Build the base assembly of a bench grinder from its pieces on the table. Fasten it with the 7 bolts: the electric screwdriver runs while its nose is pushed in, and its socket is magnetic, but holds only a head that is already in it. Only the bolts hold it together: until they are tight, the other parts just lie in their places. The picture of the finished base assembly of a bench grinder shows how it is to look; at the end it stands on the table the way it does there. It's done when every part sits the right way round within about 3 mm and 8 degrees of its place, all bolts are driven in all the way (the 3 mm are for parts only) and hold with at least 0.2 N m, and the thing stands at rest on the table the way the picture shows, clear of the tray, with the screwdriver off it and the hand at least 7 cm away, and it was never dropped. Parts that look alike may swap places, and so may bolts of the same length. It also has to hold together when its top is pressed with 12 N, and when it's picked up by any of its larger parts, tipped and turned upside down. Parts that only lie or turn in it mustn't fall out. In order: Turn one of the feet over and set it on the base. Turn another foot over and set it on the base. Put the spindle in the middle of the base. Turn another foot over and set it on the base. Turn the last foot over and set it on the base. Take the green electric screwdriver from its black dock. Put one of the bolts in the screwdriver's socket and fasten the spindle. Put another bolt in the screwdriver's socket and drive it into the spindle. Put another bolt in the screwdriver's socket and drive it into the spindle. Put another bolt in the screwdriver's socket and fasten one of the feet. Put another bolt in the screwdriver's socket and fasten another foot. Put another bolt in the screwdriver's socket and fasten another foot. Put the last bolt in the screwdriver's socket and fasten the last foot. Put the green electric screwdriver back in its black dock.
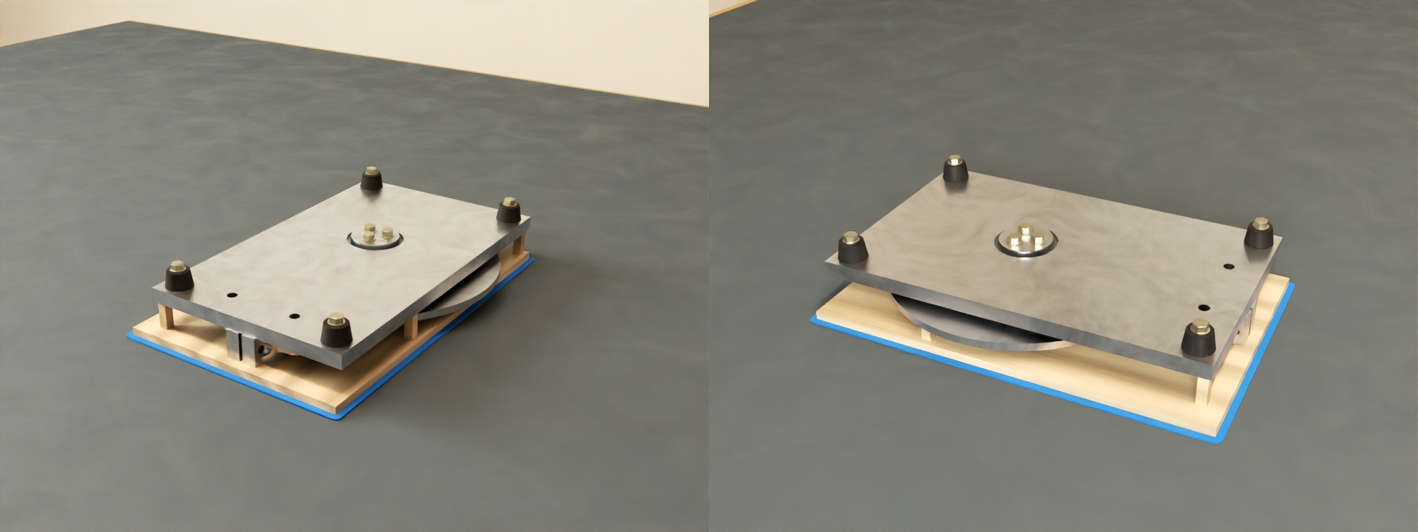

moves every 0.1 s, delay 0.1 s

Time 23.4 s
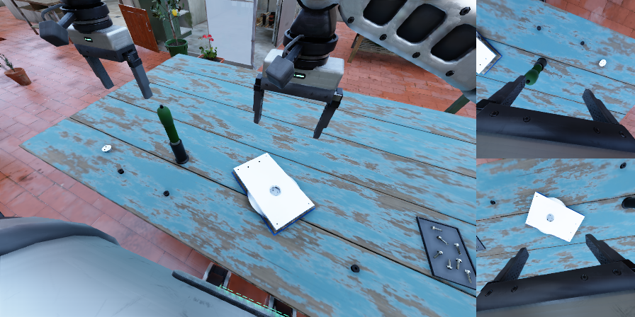C552 R523560316500600499407500536110e582527281 L431558346500600499407500536110e389505288 E520551

R496500502e495501500 L494501497e505501487
R498500501500499500500 L497500499500499500500e509499490
Le511498491
Le511497491
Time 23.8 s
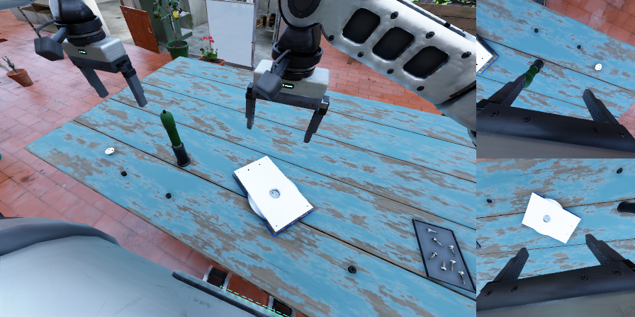C552 R520564317500600500406500533110e580530282 L428562344500600500406500533110e385510286 E520551

Le511497491
Le511497491
Le511497491
L500500500500500500500
E495504
E476520
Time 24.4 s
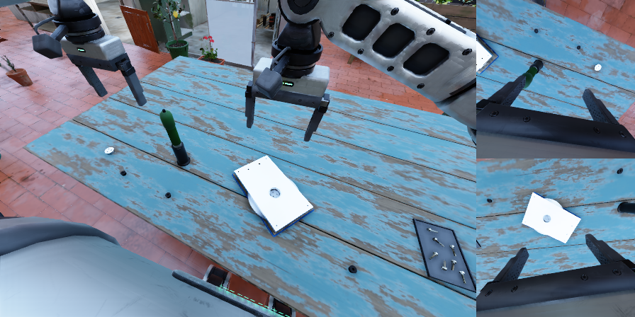C552 R520563317500600500406500533110e579530282 L428561344500600500406500533110e386510286 E520551

E452540
E438551
E446545
hold
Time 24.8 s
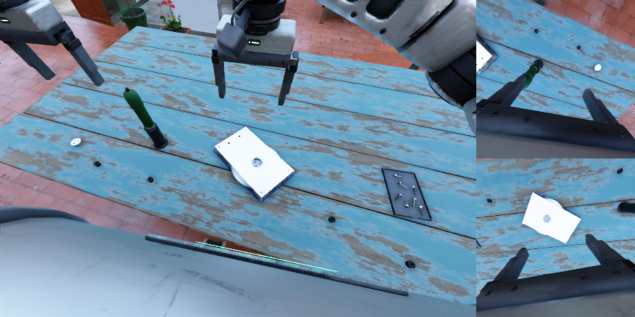C562 R500559322500600500401500512110e566526301 L404557328500600500401500511110e376506262 E507562

hold
hold
hold
hold
hold
